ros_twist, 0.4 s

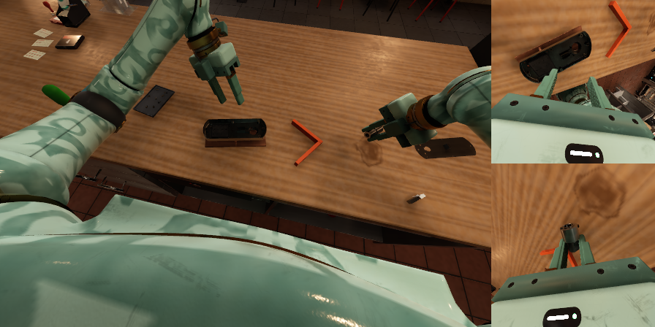R 513 -279 107, 27 19 -94, -67 -67 -33, 21. L 490 133 170, -16 -39 -91, -29 -86 42, 57. Base. Camera 160 13 506, 40 9 -91, 23 -97 0

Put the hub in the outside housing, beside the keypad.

right_twist: {linear: {x: -0.050, y: 0.122, z: 0.022}, angular: {x: 0.12, y: -0.41, z: 0.95}}
right_gripper: {position: 0.000}
left_twist: {linear: {x: -0.007, y: -0.100, z: 0.030}, angular: {x: -0.36, y: 0.02, z: -0.46}}
left_gripper: {position: 0.053}
cmd_vel: {linear: {x: 0.000, y: 0.000}, angular: {z: 0.000}}
